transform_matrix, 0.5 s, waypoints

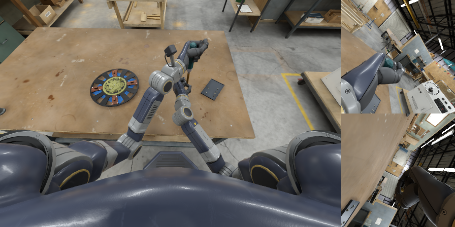R 517 -93 869, 74 -64 -21, 65 76 0, 0, tips 18 41 106, 19 53 107, 6 45 63, -10 43 56, -22 42 51. L 516 -150 1066, 17 -98 1, -98 -17 -9, 0, tips 35 -65 101, 21 -40 66, 6 -39 66, -9 -34 62, -22 -32 59. Base. Head 0 64. Camera 95 0 1350, 44 0 -90, 0 -100 0
right matrix: -0.156 0.652 0.742 0.517 0.139 0.758 -0.637 -0.093 -0.978 0.004 -0.209 0.869; gripper: 0.000; thumb: 0.018 0.041 0.106; index: 0.019 0.053 0.107; middle: 0.006 0.045 0.063; ring: -0.010 0.043 0.056; little: -0.022 0.042 0.051
left matrix: -0.093 -0.980 0.173 0.516 -0.002 -0.174 -0.985 -0.150 0.996 -0.092 0.014 1.066; gripper: 0.000; thumb: 0.035 -0.065 0.101; index: 0.021 -0.040 0.066; middle: 0.006 -0.039 0.066; ring: -0.009 -0.034 0.062; little: -0.022 -0.032 0.059
base: 0.000 0.000 0.000
head: 0.001 1.111

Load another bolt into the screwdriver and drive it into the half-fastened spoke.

right matrix: -0.156 0.652 0.742 0.516 0.138 0.758 -0.637 -0.093 -0.978 0.003 -0.209 0.870; thumb: 0.018 0.037 0.106; index: 0.019 0.057 0.107; middle: 0.006 0.044 0.063; little: -0.021 0.041 0.051
left matrix: -0.098 -0.981 0.165 0.516 -0.013 -0.165 -0.986 -0.151 0.995 -0.099 0.004 1.067; thumb: 0.035 -0.067 0.102; index: 0.021 -0.046 0.056; middle: 0.005 -0.046 0.056; ring: -0.011 -0.045 0.055; little: -0.021 -0.040 0.049
head: -0.001 1.110
